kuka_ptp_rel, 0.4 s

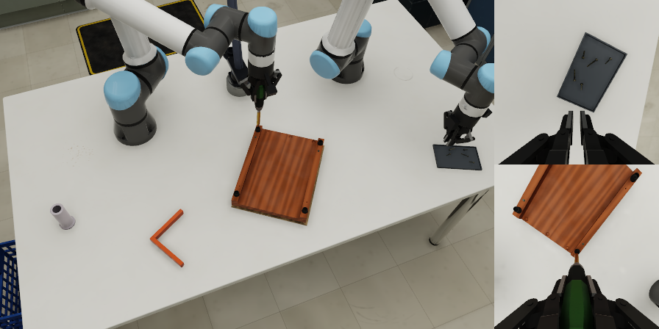R joints 46 -7 114 107 90 46, 251 -23 227, -1 0 -100, 1 -100 0, 28. L joints -29 10 119 128 89 -119, 543 535 98, 0 -2 -100, 100 0 0, 10. Camera 1102 -385 1228, -52 19 -83, 35 94 0

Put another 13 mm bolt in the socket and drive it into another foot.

R: GRIP(0.0)
L: PTP_REL {A1 -0.51, A2 3.26, A3 0.22, A4 3.91, A5 0.68, A6 -4.62}
